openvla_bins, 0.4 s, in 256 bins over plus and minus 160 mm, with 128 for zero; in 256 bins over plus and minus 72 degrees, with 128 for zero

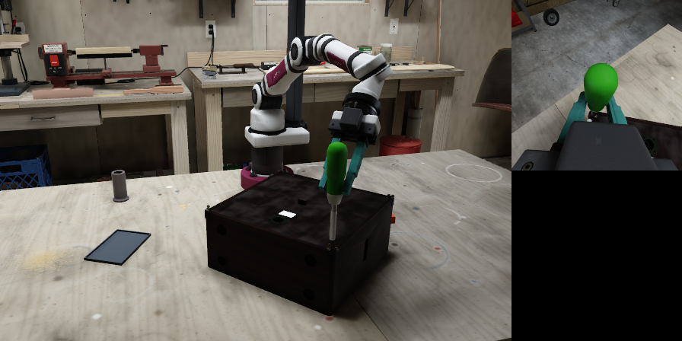R 137 26 787, -35 87 -33, -87 -17 47, 29. Camera 553, 0 -94 -34

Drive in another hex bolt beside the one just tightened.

126 129 130 128 128 128 0
